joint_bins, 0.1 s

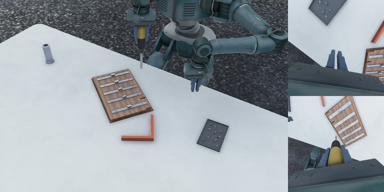R joints 108 21 -84 95 -72 100 46, 420 -40 1048, -1 0 -100, 50 -87 0, 33. L joints 84 53 -85 109 -93 92 86, 437 228 885, 1 0 -100, 50 -86 0, 9. Torso joints 330. Base. Camera 1347 443 1692, -65 -33 -68, -46 89 1

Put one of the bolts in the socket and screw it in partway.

128 128 128 128 128 128 128 1 128 128 128 128 128 128 128 22 128 131 141 126
